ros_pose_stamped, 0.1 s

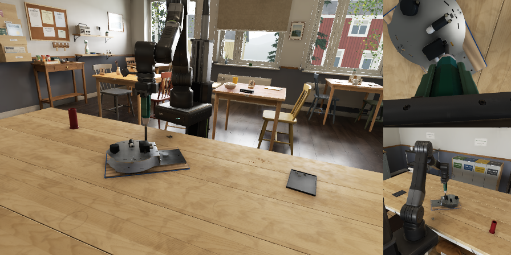R 567 188 968, 0 -2 -100, -91 -41 1, 31. Base. Camera 1214 813 1227, -80 -50 -34, -55 84 5
pose: {position: {x: 0.5667, y: 0.1881, z: 0.9681}, orientation: {x: 0.841, y: -0.541, z: 0.004, w: 0.007}}
gripper: {position: 0.0310}
base: {forward: 0.0000, left: 0.0000, turn_left: 0.000}

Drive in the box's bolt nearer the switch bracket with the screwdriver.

pose: {position: {x: 0.5678, y: 0.1869, z: 0.9683}, orientation: {x: 0.841, y: -0.541, z: 0.004, w: 0.007}}
gripper: {position: 0.0211}
base: {forward: 0.0000, left: -0.0002, turn_left: 0.000}
